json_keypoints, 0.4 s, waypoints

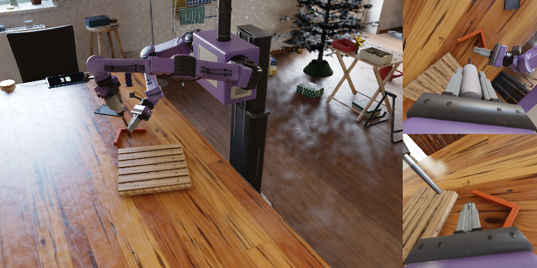R 506 -51 60, 75 38 -55, 27 -93 -26, 2. L 573 22 238, -29 -18 -94, -81 -47 34, 37. Base. Camera 883 1519 987, -37 -77 -52, -90 43 0
{"right": {"points": [417.0, -95.7, 125.5, 503.5, -40.4, 62.5, 509.4, -60.7, 56.7]}, "left": {"points": [607.9, 43.8, 350.3, 549.8, 8.4, 247.4, 595.7, 35.3, 227.9]}, "base": [0.0, 0.0, 0.000]}

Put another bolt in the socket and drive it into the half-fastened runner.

{"right": {"points": [414.1, -64.9, 123.1, 503.2, -2.5, 71.5, 513.1, -19.9, 71.3]}, "left": {"points": [607.2, 44.2, 351.4, 552.8, 11.1, 247.0, 591.0, 33.5, 230.7]}, "base": [0.0, -0.1, 0.001]}
